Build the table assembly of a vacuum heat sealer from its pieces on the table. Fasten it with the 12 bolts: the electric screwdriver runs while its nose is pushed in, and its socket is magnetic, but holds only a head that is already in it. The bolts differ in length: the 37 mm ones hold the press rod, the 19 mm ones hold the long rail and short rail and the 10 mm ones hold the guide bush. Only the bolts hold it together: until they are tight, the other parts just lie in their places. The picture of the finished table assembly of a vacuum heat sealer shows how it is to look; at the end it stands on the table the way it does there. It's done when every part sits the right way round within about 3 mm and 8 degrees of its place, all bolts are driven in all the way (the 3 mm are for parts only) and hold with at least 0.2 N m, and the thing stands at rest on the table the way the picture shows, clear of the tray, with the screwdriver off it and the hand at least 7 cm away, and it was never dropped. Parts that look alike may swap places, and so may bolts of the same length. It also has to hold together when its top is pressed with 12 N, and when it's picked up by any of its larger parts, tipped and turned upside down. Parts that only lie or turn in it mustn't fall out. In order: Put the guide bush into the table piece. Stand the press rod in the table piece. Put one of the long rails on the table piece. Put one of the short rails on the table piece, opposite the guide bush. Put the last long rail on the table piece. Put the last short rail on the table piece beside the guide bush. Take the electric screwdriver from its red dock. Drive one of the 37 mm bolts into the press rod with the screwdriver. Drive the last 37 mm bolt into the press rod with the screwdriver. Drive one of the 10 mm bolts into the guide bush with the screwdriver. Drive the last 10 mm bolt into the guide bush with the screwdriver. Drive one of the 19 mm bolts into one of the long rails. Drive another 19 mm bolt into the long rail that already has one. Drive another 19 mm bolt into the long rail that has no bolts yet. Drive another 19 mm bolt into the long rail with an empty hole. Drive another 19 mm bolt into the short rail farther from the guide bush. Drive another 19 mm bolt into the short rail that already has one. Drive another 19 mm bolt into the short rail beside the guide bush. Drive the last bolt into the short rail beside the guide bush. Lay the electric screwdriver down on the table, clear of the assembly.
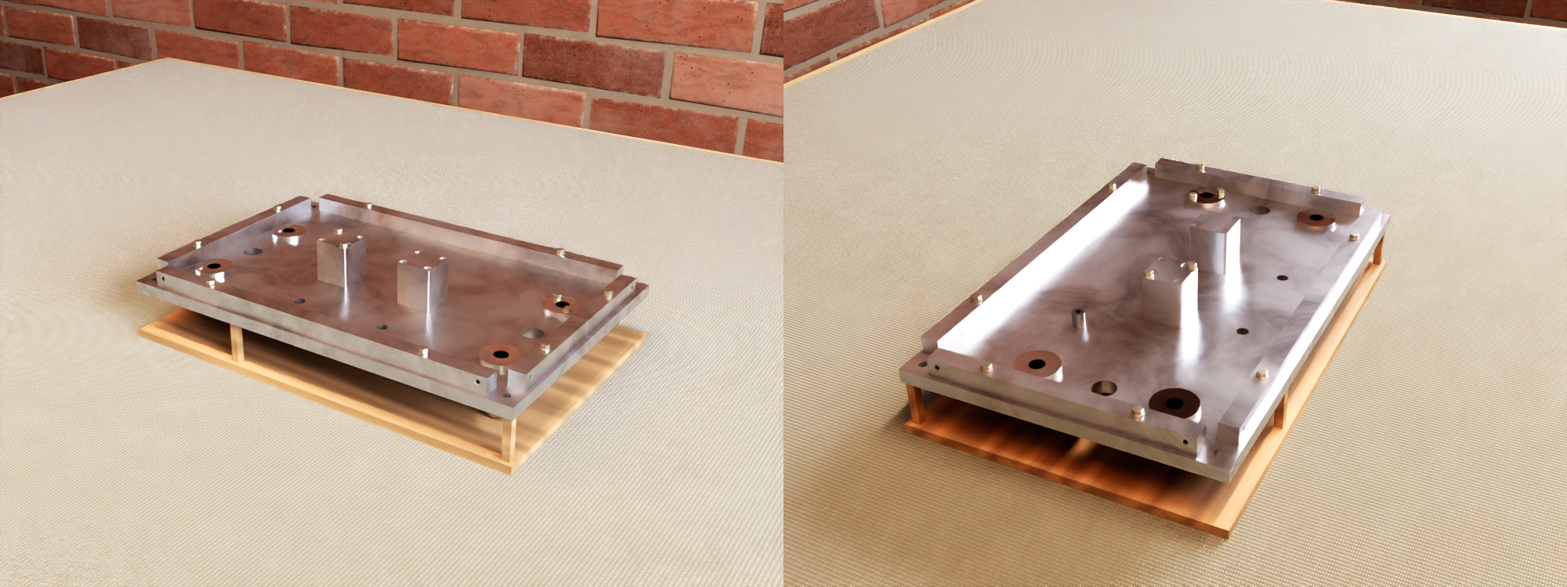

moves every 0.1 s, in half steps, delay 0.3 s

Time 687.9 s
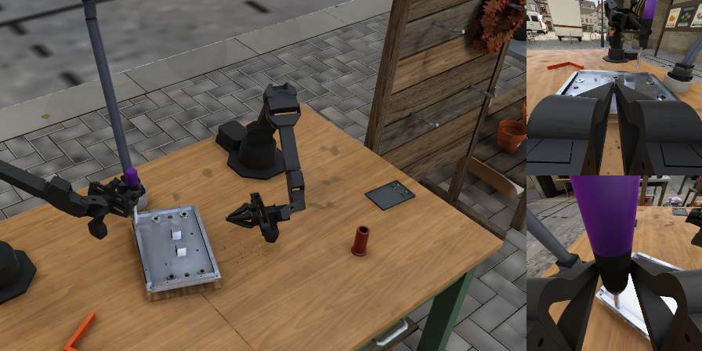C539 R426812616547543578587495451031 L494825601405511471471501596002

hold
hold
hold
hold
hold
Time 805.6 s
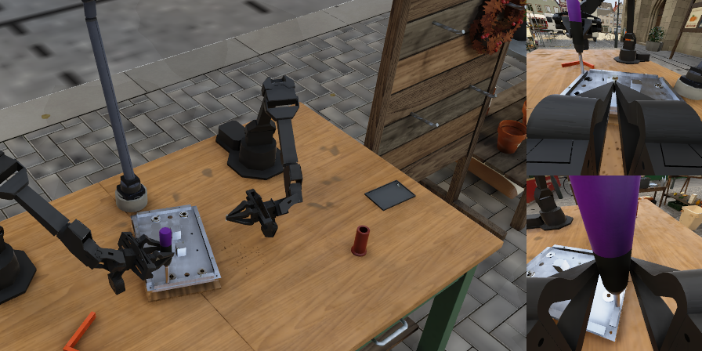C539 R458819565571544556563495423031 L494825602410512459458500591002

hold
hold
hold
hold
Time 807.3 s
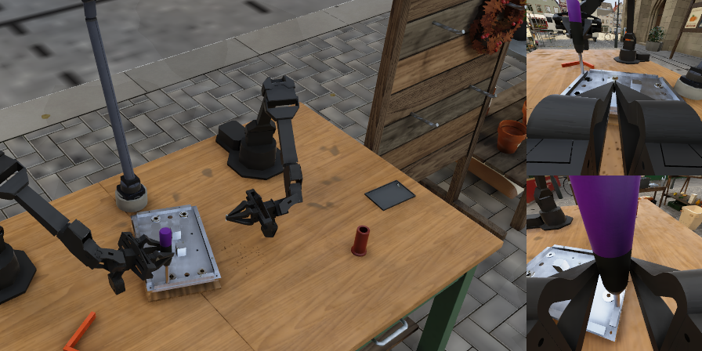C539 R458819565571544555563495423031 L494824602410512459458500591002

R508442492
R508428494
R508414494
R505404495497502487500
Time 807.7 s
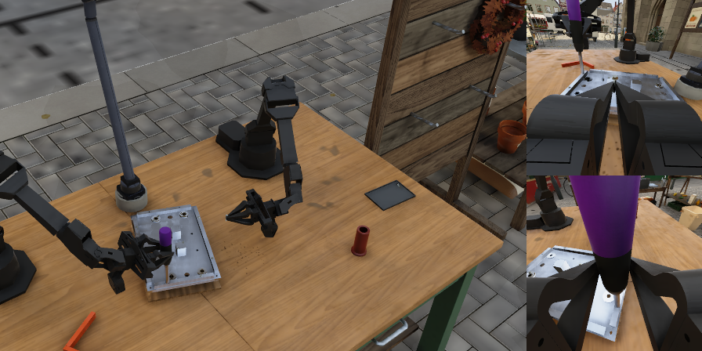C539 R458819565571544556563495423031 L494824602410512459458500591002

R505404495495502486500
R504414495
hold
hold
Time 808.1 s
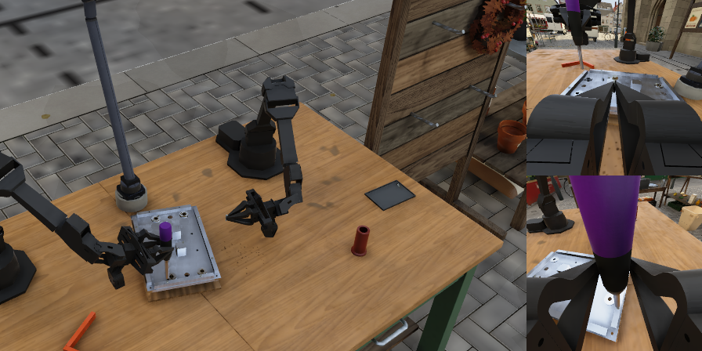C539 R458813564571544555563496422031 L494824602410512459458500591002

hold
hold
hold
hold
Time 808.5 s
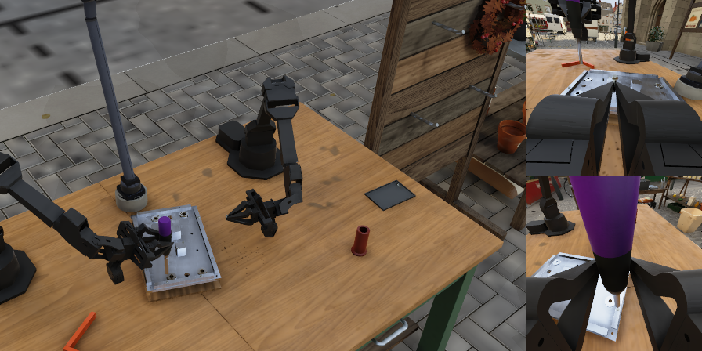C539 R458810564571544555563495422031 L494824602410512459458500591002

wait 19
R510448503499500489500 L499484496494498498500
R522440518499498489500 L499482498495490496500
R537434537498494491500 L498480499497480495500
R553434562498490491500 L497474503497470495500
R565440580500488494500 L497470503495466496500
R575442589500488494500 L499472504495462496500
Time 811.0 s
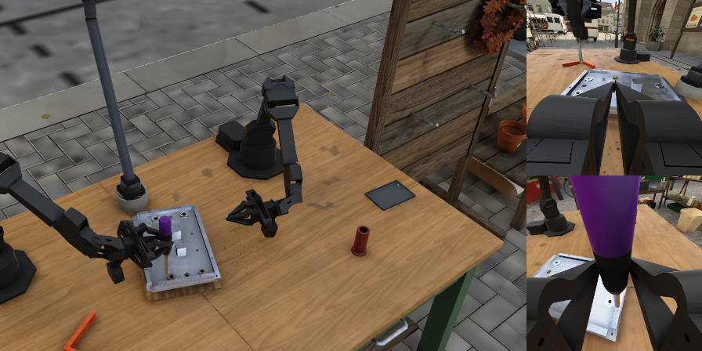C539 R458809564571544554562495422031 L494825601410512458457500590002

R582436593500488492500 L499476504494462498500
R587428599498488491500 L499478502494464500500
R588422601499488489500 L499478502493468502500
R588418603499490489500 L499478502493474504500
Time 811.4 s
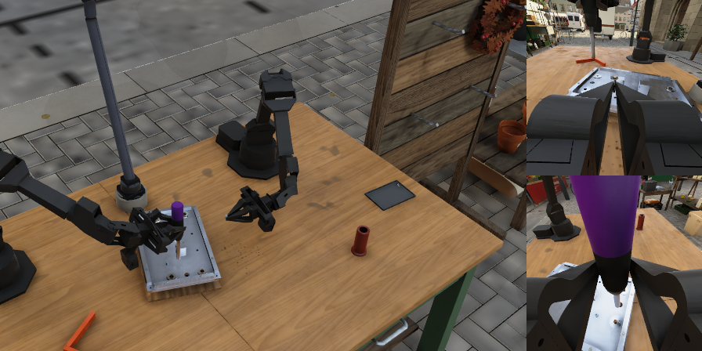C539 R466804574568544558566495425031 L494825602419515443443500582002

R585416600501490490500 L499478502493480504500
R580418594501492490500
R572422586501492490500 L498478499493492502500
R560432575
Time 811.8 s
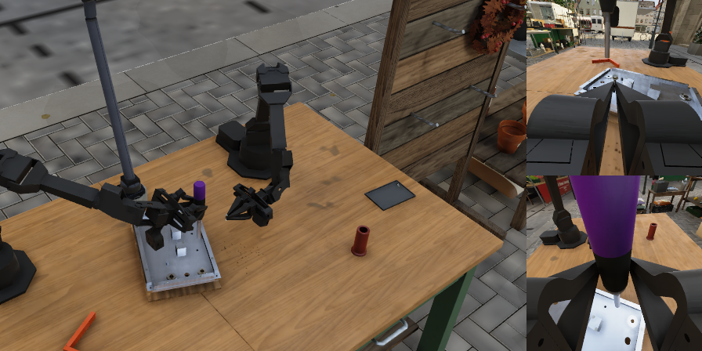C539 R481797591564544562571495430031 L494825602431514429428500569002

R549440563501494490500
R536452549
R525458536
R516462523501498488500
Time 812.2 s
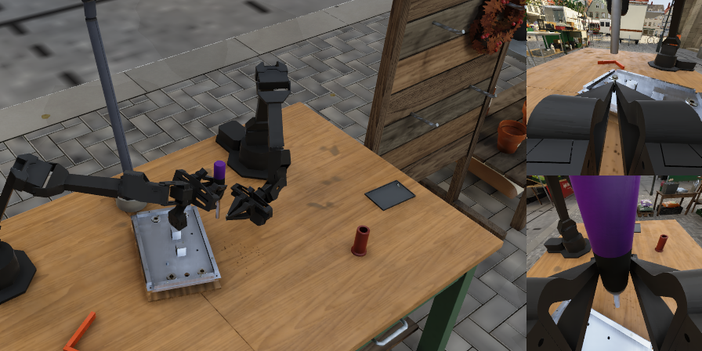C539 R491791602562544564574495432031 L495825602434513426425499566002

R510462515
hold
hold
hold
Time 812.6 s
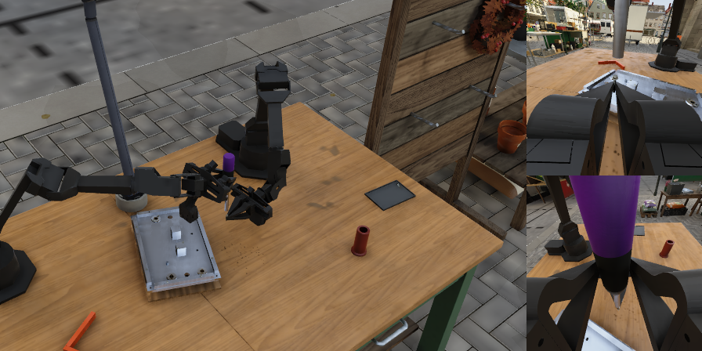C539 R496791609561544565575494434031 L495825602435513425425499566002

hold
hold
hold
hold
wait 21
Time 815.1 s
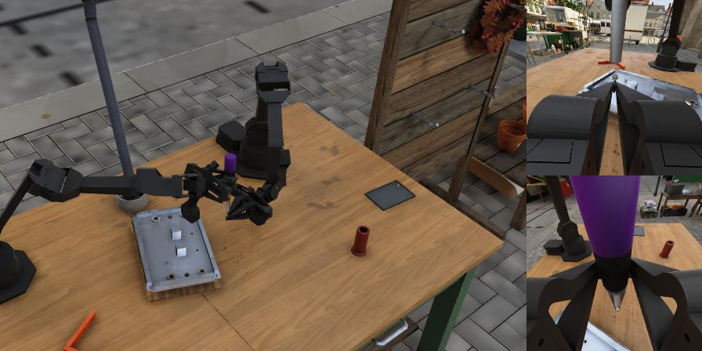C539 R497792609562544565575493434031 L495825603435513425425499566002

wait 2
L501470496492504498500
L505462491493506496500
L508456488
L512450487492504498500
L510456492
L507462498494500500500
L504466499
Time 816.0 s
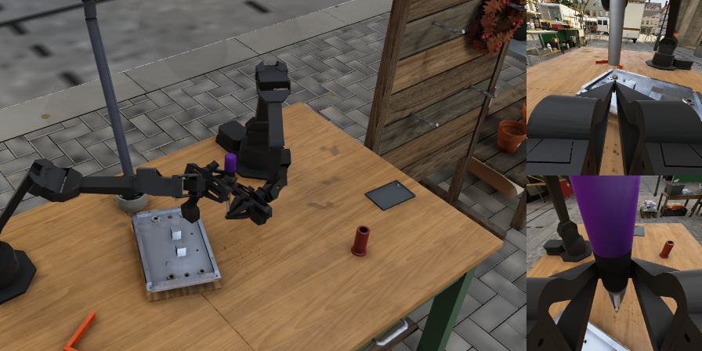C539 R497792609562544565575493434031 L494824602433514428427499568002

L504466499
L504466499
L506466500
L506466500
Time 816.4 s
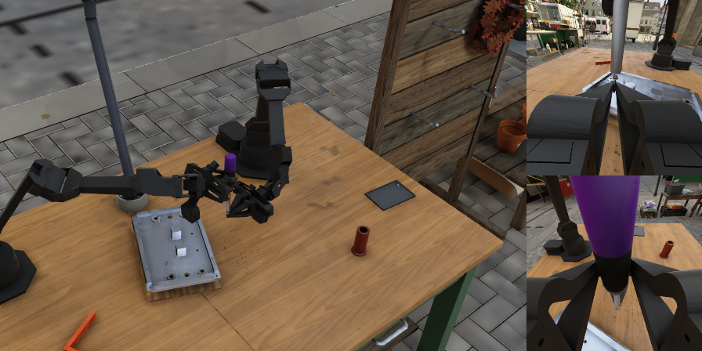C539 R497792609562544565575493434031 L495822602432514428427499569002

L508468500
hold
hold
L506470500492498500500
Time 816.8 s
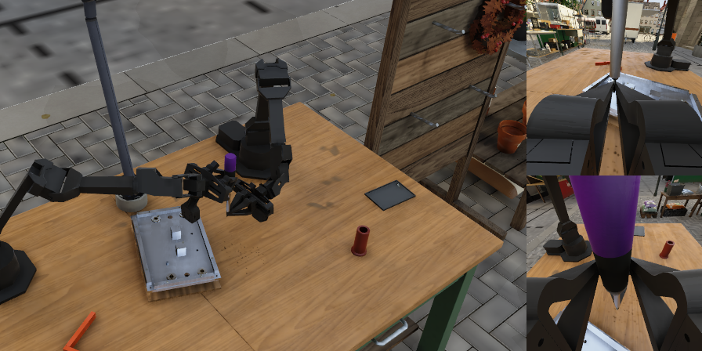C539 R497792609562544565575493434031 L495821603432515428427499569002

hold
L505464495489498501500
R498456506 L504456493487498501500
L505452491
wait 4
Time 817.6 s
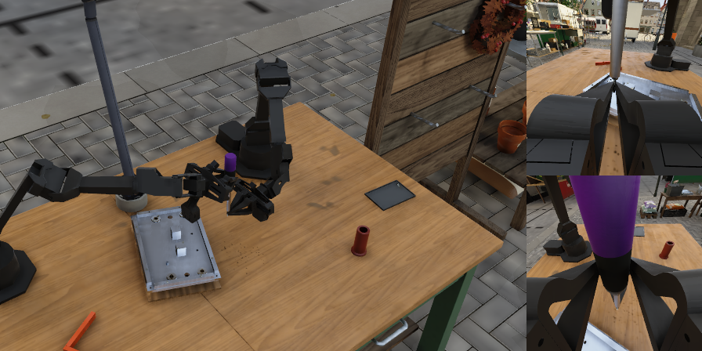C539 R497791609562543566575493434031 L495821603432515428427499569002

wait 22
L508460492490498499500
L510460492492498500500
L512462493
hold
L509466496492498500500
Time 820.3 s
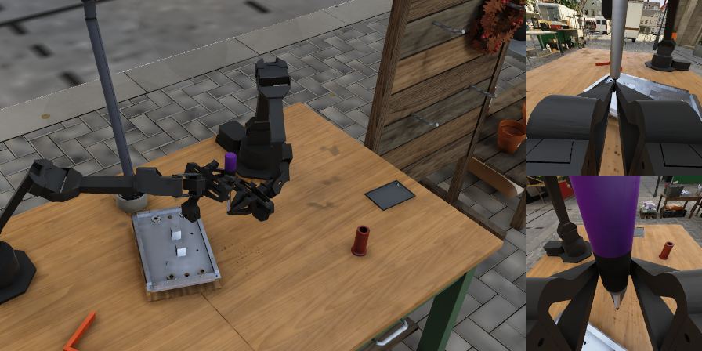C539 R497791609562543566575493434031 L495820603432514428427500569002

L507468498
L503462497489498501500
L502458494
L502460492489498501500
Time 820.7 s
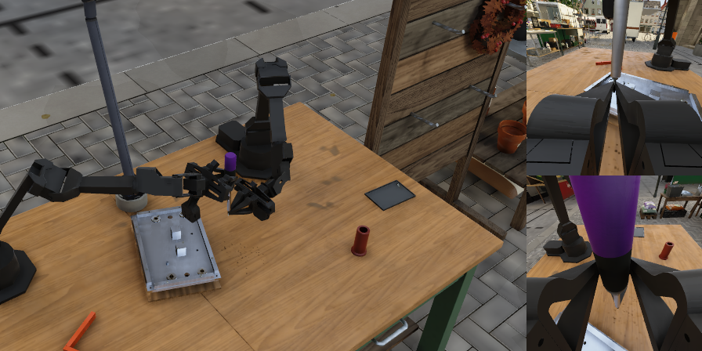C539 R497791609562543566575493434031 L496820603432515428427499569002

hold
hold
hold
L502460494
hold
hold
hold
hold
hold
hold
hold
L502460494
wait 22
L502460494489500501514
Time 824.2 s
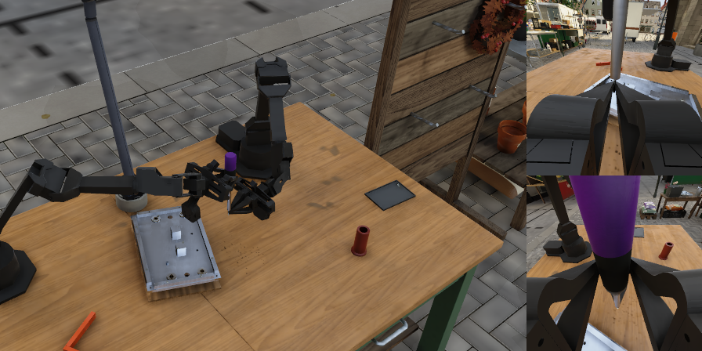C539 R497791609562543565575493434031 L496819603432515428427500568002

L502460494489500501510
hold
hold
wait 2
L504466495492498500500
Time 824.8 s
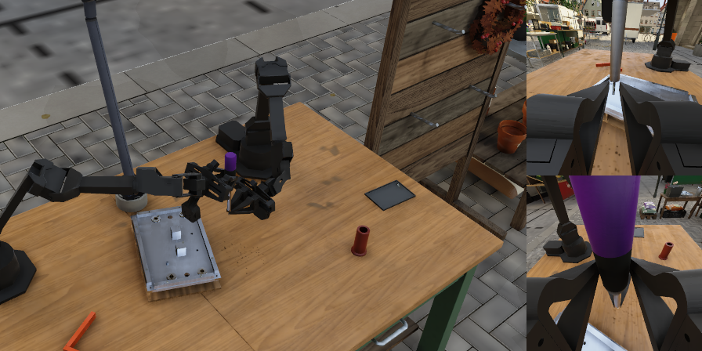C539 R497791609562543565575493434031 L496819603432514428427500569012

R479458507503498490500 L519470507491498495500
R457454507503496490500 L539474525491496489500
R433450519503494488500 L559484543491494481500
R414434534504490486500 L573490551487492472500
R406438555504488485500 L575494552485492465500
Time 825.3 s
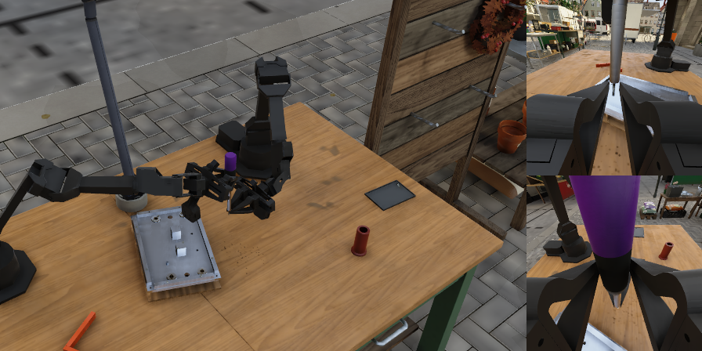C539 R497791609562543566575493434031 L496818603432514428427501569012

R405458574506486487500 L574496547484492458500
R404472586505484489500 L573498543484490454500
R403480588506484491500 L574498541484490452500
R404480586506484491500 L572498540485492450500
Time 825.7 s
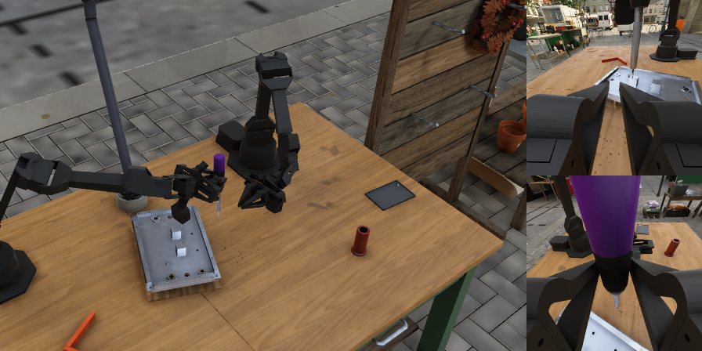C539 R487794612559544568578492437031 L505819610436519425426512566012

R404480584506484491500 L570498540487492451500
R409484581506484491500 L569498542489492449500
R415486576506486491500 L569498542491492450500
R428490565506488491500 L571500544491492448500
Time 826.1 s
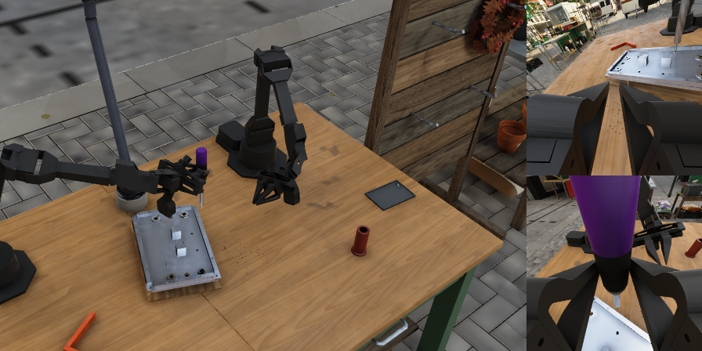C539 R474799624553543573583492445031 L517821616446529421429534561012

R442492554506490493500 L575502543493494448500
R460500539505492495500 L577504544496494447500
R479510525505496497500 L577504544498494448500
R490506514 L577502544500494448500
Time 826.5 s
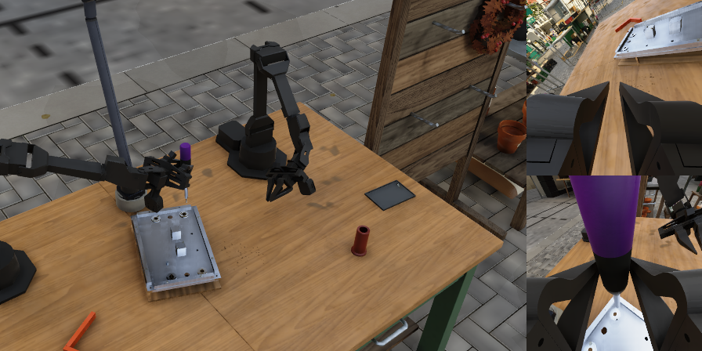C539 R461804636546543577587493452031 L527822623458539418439554557012

R498504508 L577500546502496447500
R498498506 L579500546506496448500
L578498548508496448500
R498482508503498497500 L580498547510496449500
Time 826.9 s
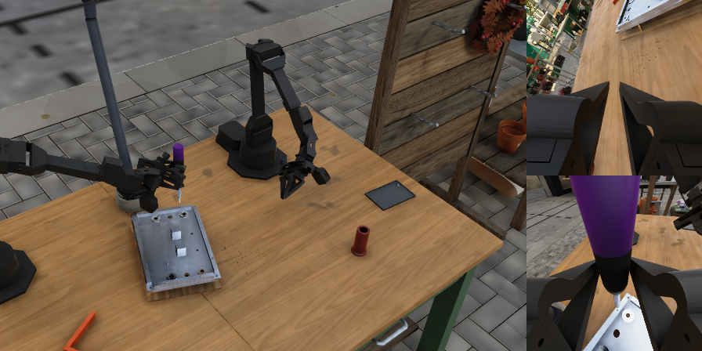C539 R456809641543543579589493455031 L539824630472548417454569556012

L583498546510498447500
R500480506503498497500 L589496545513498445500
R500478506 L594492544515500446500
L596490545518500449500
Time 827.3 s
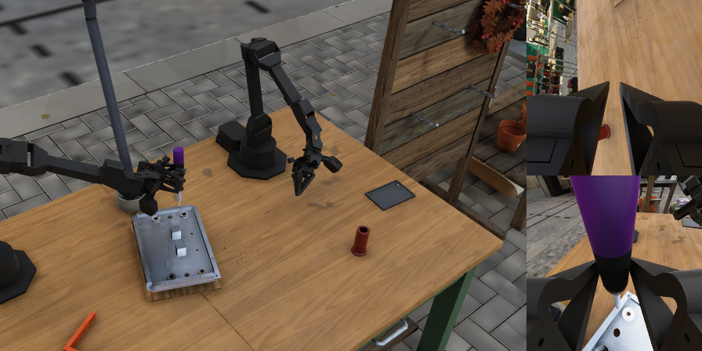C539 R456812641544543579589494455031 L550826637487558420473576559012

L594492544522502450500
L591494546523504452500
L593496546527506454500
L595498547531506457500
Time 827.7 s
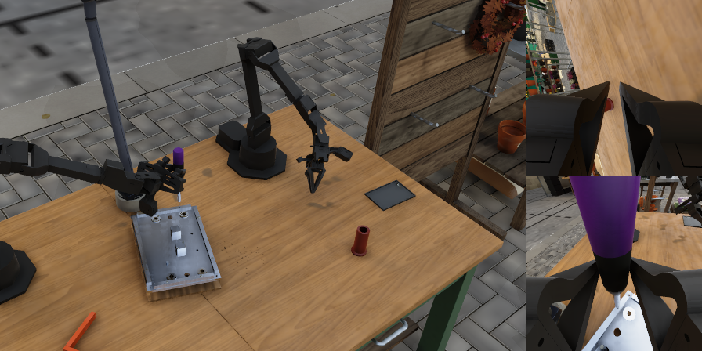C539 R456812641543543579589494455031 L563828645503567426492574566012

L597500547532508459500
L597502547533510461500
L599502548535512464500
L601502548538514469500
